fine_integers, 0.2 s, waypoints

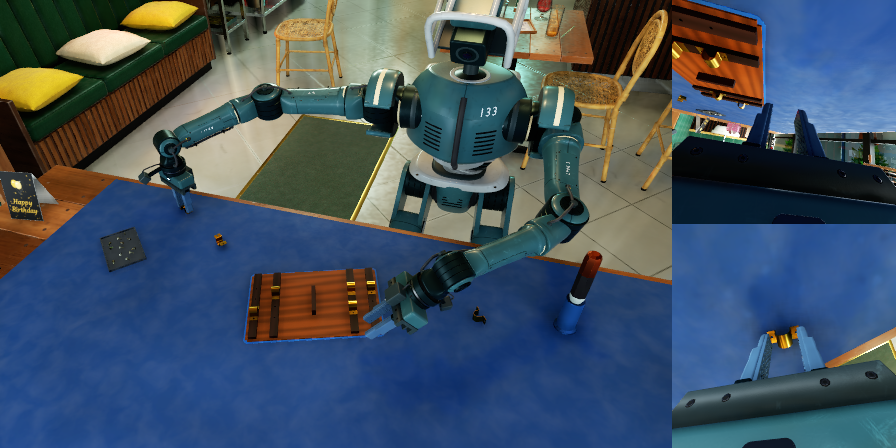R 315 -742 778, 0 0 -100, -40 -91 0, 34. L 639 -84 855, 25 -67 -69, 94 35 0, 30. Base. Camera 1258 72 1663, -72 -26 -64, -32 95 -3
31471,-74185,77845,-30731,6488,23,3394,63906,-8434,85483,13745,19897,-5842,2992,0,0,0

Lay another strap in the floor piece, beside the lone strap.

31466,-74163,77591,-30729,6498,15,3394,63869,-8434,85428,13770,19919,-5790,2992,12,2,-1
